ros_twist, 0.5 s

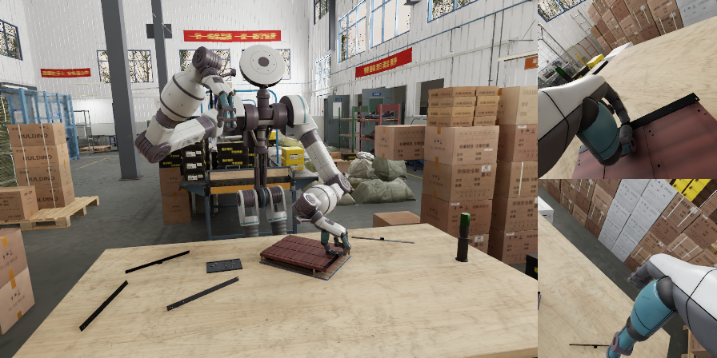R 619 -386 605, 0 0 -100, 100 0 0, 119, tips 21 -13 152, 30 130 154, 6 130 155. L 674 49 48, 15 13 -98, -75 -63 -20, 0, tips 25 -45 133, 29 -67 135, 8 -56 78. Base. Camera 1761 -704 630, -91 38 -19, 39 92 -3

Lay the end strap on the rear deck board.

right_twist: {linear: {x: 0.000, y: 0.000, z: 0.000}, angular: {x: 0.00, y: 0.00, z: 0.00}}
right_gripper: {position: 0.119}
right_thumb: {thumb_x: 0.000, thumb_y: 0.000, thumb_z: 0.000}
right_index: {index_x: 0.000, index_y: 0.000, index_z: 0.000}
right_middle: {middle_x: 0.000, middle_y: 0.000, middle_z: 0.000}
left_twist: {linear: {x: -0.010, y: -0.006, z: -0.002}, angular: {x: 0.00, y: 0.00, z: 0.00}}
left_gripper: {position: 0.000}
left_thumb: {thumb_x: 0.000, thumb_y: 0.000, thumb_z: 0.000}
left_index: {index_x: 0.000, index_y: 0.000, index_z: 0.000}
left_middle: {middle_x: 0.000, middle_y: 0.000, middle_z: 0.000}
cmd_vel: {linear: {x: 0.000, y: 0.000}, angular: {z: 0.000}}
